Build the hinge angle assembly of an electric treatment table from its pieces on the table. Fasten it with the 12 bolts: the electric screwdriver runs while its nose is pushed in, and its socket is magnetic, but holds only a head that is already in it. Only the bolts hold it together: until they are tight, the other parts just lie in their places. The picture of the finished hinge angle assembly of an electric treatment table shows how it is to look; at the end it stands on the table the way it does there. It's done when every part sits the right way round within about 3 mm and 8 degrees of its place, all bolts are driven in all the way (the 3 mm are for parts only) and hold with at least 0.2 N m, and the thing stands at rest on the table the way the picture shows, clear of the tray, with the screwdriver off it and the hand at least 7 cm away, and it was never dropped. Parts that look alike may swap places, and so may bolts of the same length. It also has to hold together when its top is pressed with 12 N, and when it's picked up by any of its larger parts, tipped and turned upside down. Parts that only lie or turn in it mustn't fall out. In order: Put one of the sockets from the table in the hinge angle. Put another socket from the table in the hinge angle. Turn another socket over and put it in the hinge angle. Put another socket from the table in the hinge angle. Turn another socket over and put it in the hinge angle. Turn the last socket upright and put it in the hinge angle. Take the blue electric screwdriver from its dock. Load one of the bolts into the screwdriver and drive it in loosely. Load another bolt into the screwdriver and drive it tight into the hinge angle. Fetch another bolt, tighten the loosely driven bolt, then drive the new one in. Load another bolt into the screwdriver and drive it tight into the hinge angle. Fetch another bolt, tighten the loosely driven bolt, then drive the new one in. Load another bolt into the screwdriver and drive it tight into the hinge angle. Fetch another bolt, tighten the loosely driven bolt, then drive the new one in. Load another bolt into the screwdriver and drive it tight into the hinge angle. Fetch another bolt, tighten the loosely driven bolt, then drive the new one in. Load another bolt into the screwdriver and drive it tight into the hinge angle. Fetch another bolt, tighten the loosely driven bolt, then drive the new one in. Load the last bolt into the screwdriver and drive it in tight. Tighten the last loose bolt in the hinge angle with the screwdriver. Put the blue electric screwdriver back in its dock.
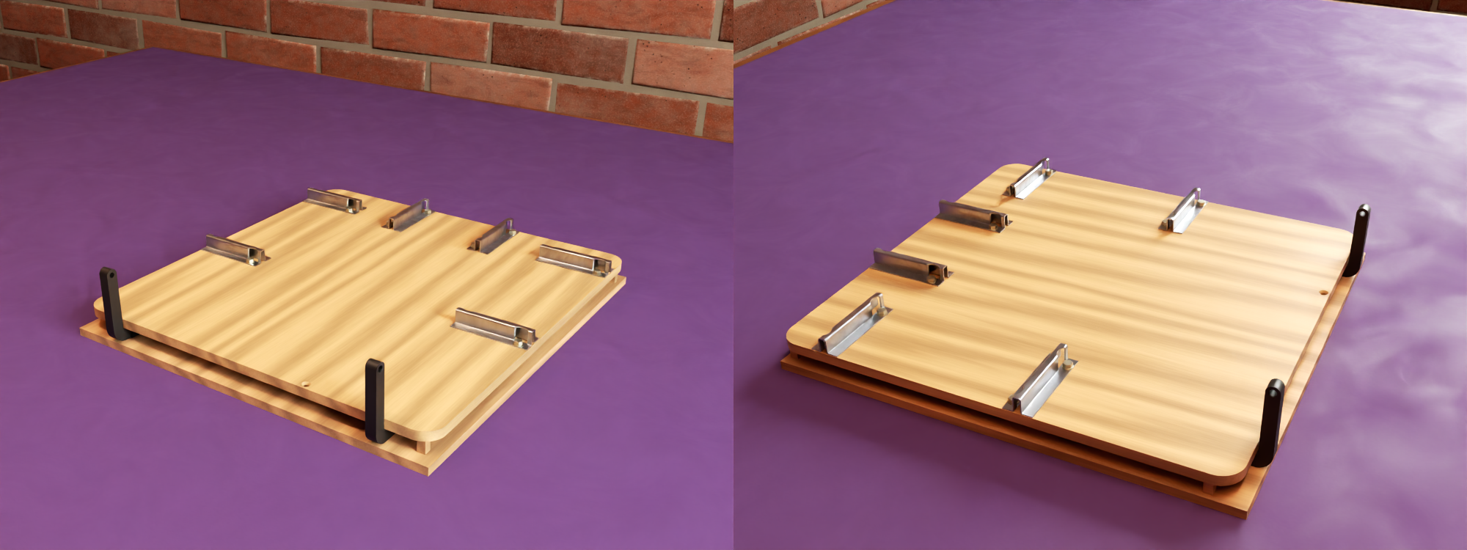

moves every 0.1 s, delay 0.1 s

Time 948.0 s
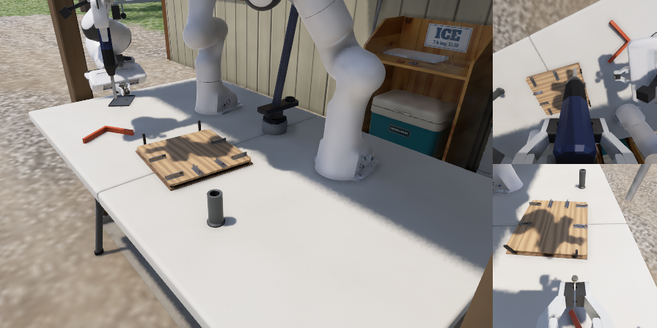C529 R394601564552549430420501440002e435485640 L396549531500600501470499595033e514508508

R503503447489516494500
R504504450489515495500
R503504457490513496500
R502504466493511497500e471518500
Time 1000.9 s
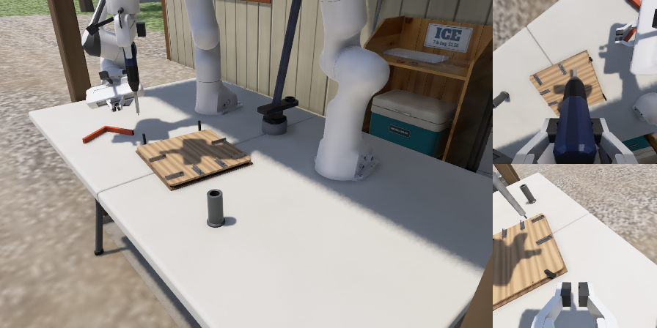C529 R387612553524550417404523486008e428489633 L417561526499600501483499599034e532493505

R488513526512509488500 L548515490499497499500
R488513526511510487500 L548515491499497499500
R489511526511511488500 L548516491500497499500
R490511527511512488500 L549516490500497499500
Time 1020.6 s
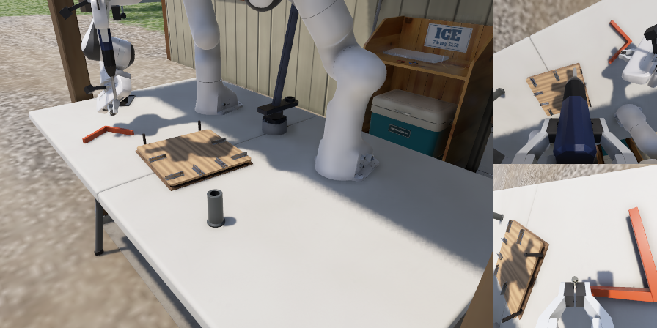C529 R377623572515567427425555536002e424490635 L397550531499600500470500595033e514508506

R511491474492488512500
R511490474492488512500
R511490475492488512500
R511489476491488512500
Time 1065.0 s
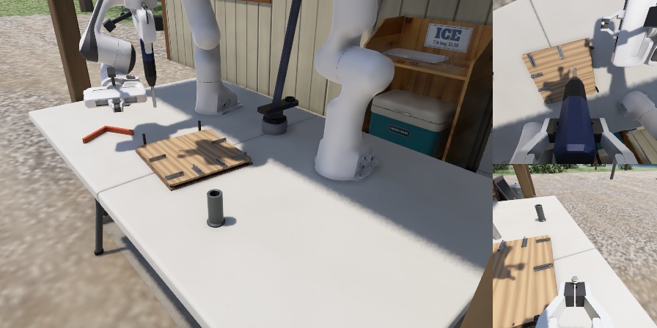C529 R395605534530527409405500469002e423492630 L425555526500600507465493593033e546486506

R502499493 L449483507498503501500
L451484507497503501500
R500500500 L457487508497502501500
L465492507497501501500
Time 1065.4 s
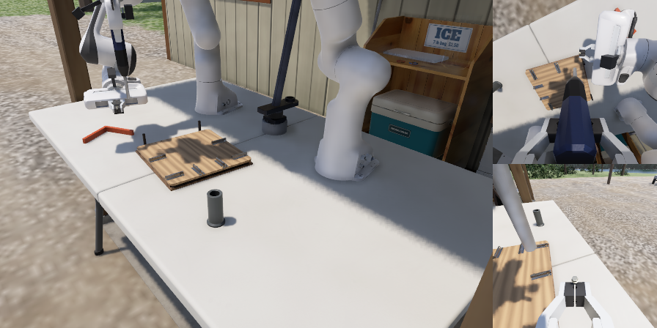C529 R396604531529525408404500470002e422493629 L405548529500600503469497595033e524498502

L478499505498501501500
L490505503
L497504501
hold
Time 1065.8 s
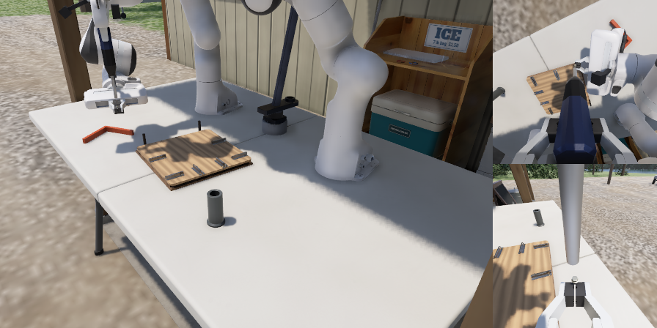C529 R396604531529525408405500470002e422492629 L397549531500600501470499595033e513509505

hold
hold
L500499501
hold
R500500500
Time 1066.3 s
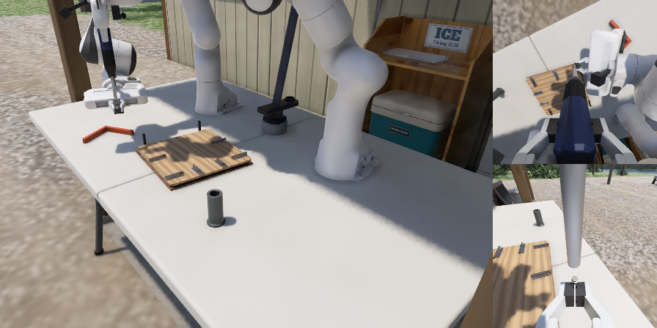C529 R396604531529525408405500470002e422492629 L397549531500600501470499595033e513508505

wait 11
L500499500500501500500
L500500500500503500500
L500502500500507500500
L500504499500510500500
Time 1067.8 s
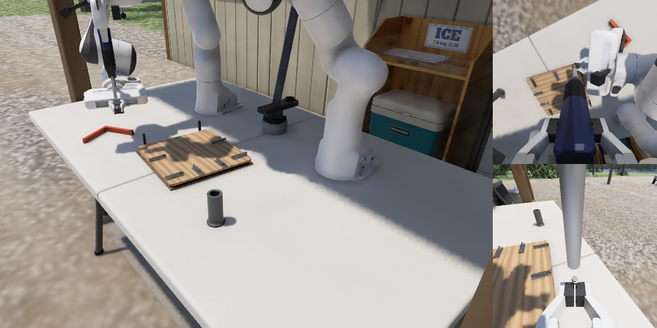C529 R396604531529525408405500470002e422492629 L397550531500600501472499596033e513508505

L500505499500513500500
L500506499500514500500
L500506500500513500500
L500504500500510500500
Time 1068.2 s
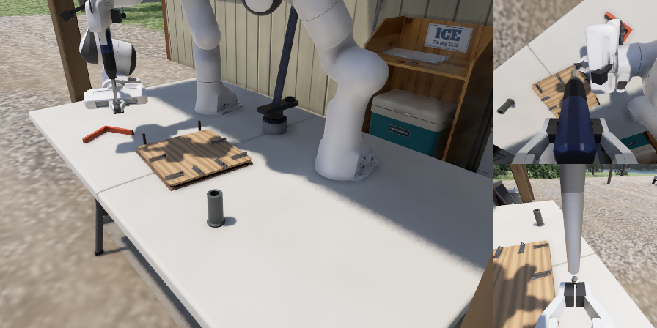C529 R396604531529525408405500470002e422492629 L397552531500600501489499599033e513509504

R500499500 L500503500500507500500
L500504500500504500500
L500504500500502500500
L500502500
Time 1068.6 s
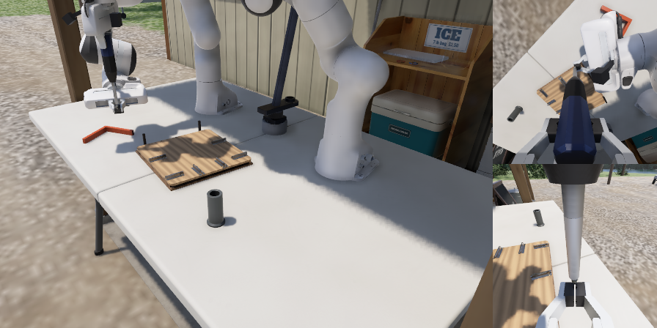C529 R396604531529525408405500470002e422492629 L397554531500600501501499600033e513509503

L500501500
L500501500
L500501500
L500502500
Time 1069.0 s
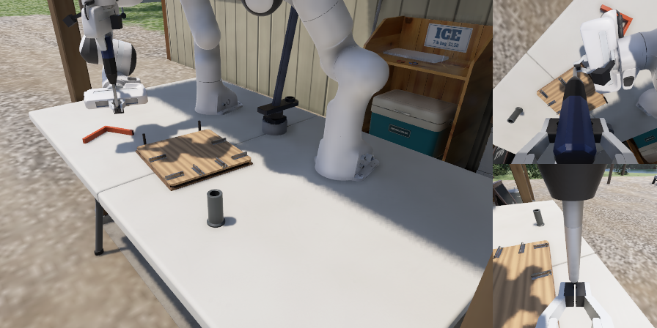C529 R396604531529525408405500470002e422492629 L397556531500600501501499600033e513509503

hold
hold
R500499500499500500500
hold
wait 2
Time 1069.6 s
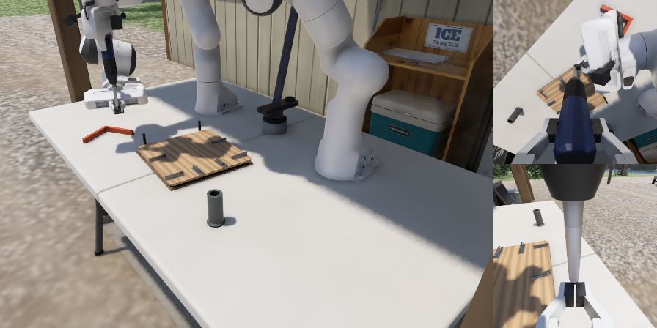C529 R396604531529525407405500470002e422493629 L397556531500600501501499600033e513509503

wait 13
L499501501
L498501501
L498501501
hold
hold
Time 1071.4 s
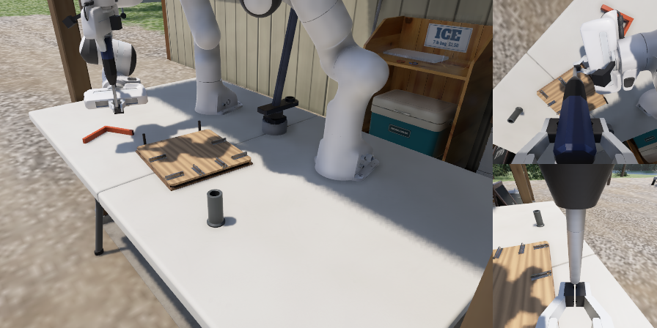C529 R396604531529525407404500470002e422493629 L396556531500600501501499600033e512509503

R500499500
hold
L501500500
hold
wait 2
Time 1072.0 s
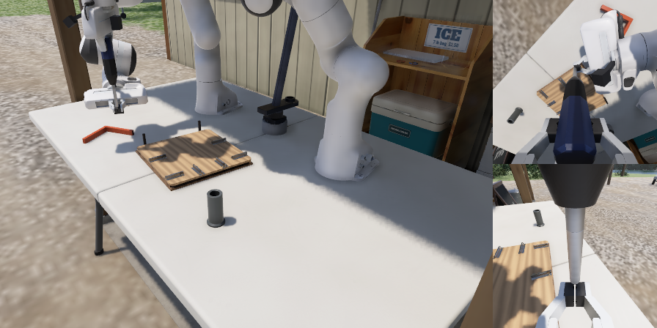C529 R396604531529525407405500470002e422493629 L396556531500600501501499600033e513509503

hold
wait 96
R500500500500500500514
R500500500500500500510
hold
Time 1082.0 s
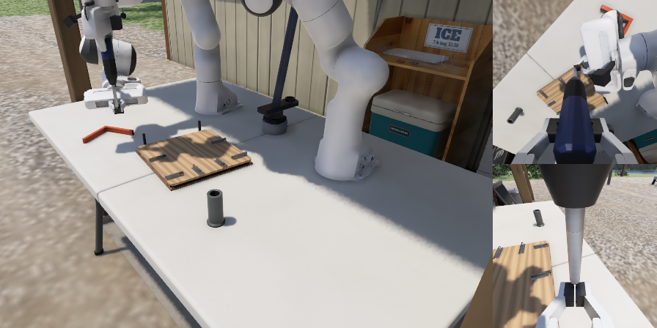C529 R396604531529525407405500470002e422493629 L396556531500600501501499600033e513509503

R500500500
hold
hold
hold
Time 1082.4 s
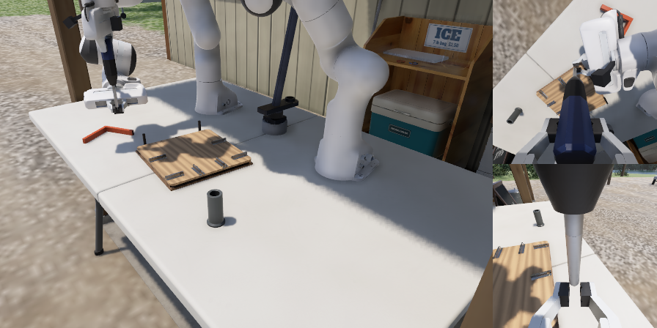C529 R396604531529525407405500470012e422493629 L396557531500600501501499600033e513509503

hold
R500500501
R498498506
R495495513501500500497 L500497500
R490488523503497502506 L502493501
R487480531506494504500 L506489503499501500500
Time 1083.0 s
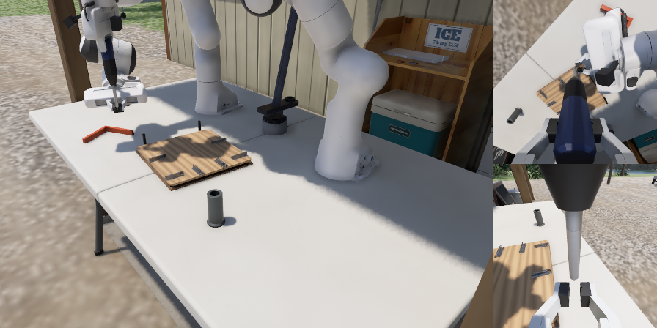C529 R395603534529525407404500471012e423491630 L396556531500600501501499600033e513509503

R483472536508491507500 L518491509496501501500
R482469537509489509500 L532497514494501500500
R481468538509488511500 L544504515493501500500
R481469539509487512500 L550507510493500500500
